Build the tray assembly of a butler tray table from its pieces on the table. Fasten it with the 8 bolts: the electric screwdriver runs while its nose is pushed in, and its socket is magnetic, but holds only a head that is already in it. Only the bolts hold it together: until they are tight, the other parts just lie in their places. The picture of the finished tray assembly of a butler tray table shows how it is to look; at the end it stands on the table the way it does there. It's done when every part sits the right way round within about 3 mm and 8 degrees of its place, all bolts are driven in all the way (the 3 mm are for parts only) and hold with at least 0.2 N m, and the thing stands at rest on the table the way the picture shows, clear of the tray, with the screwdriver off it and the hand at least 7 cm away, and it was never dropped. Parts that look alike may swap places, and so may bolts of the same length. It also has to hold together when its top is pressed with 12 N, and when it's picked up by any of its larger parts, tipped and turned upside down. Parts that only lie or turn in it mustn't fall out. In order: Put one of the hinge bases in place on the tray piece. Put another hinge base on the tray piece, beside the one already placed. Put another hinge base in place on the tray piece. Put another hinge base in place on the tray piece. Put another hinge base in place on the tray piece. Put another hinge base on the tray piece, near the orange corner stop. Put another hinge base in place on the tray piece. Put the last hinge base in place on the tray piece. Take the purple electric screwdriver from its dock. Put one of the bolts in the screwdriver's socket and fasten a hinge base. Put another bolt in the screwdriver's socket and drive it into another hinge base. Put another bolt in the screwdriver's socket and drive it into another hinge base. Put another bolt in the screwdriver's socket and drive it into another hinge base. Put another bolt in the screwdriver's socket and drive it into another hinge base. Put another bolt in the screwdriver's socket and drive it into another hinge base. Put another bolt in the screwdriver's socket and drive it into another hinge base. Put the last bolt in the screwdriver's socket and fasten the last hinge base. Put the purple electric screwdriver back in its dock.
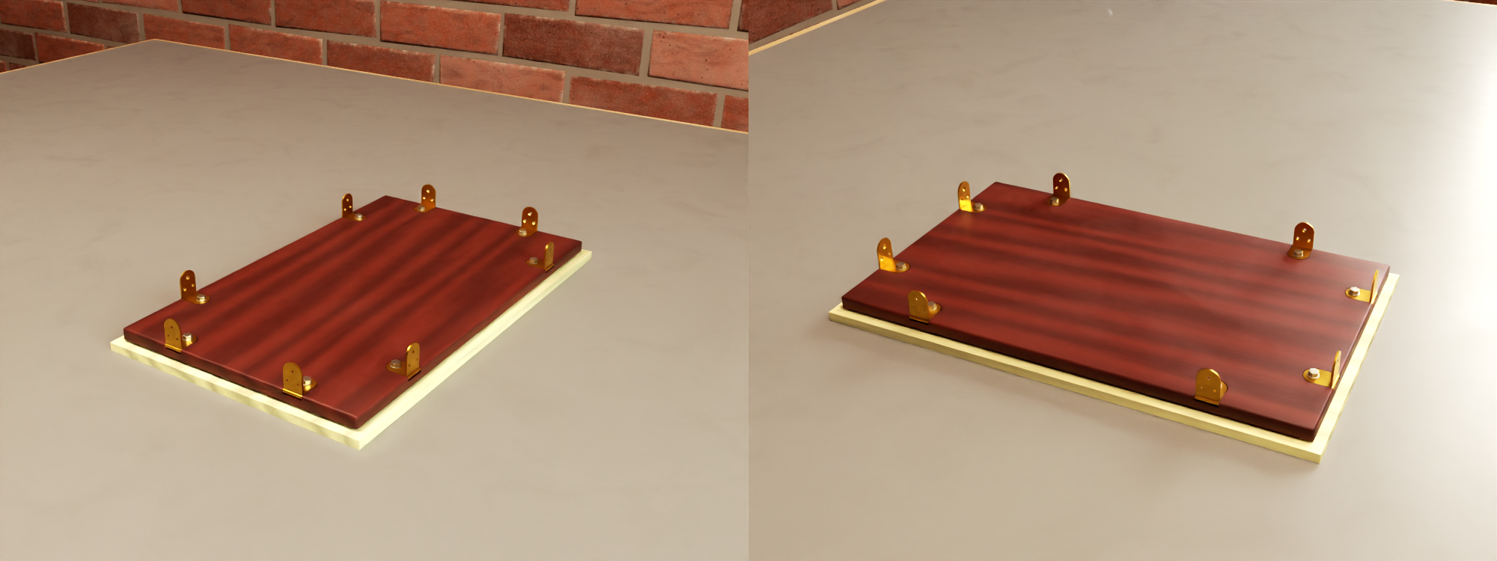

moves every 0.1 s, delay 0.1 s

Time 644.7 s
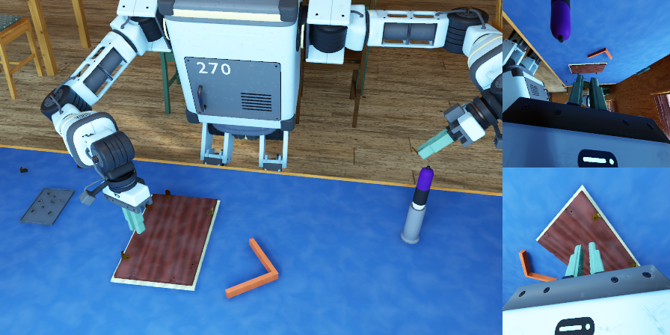C536 R435696456513599496426513566013e382650519 L590649464428569503475478406013e635607539

R538486510505546486500 L450503502505495507500
R538487511507545485500 L451510502504496505500
R538487510509544485500 L452516503502498503500
R537487510511544485500 L453521502
R537487510513543484500 L455525502
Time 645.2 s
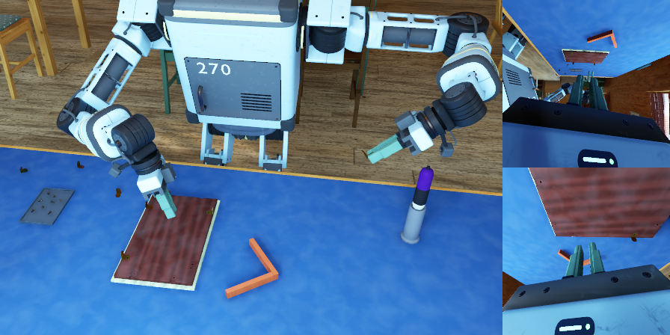C536 R455688461532594488504511599013e388661522 L564654466422562503483483403013e634609536

R536487510514542483500 L456527501
R537487510516542482500 L455527500e492515477
R537487510517541482500 L455527500
R538486510519540482500 L455526500
R537488511521538481500 L456528501
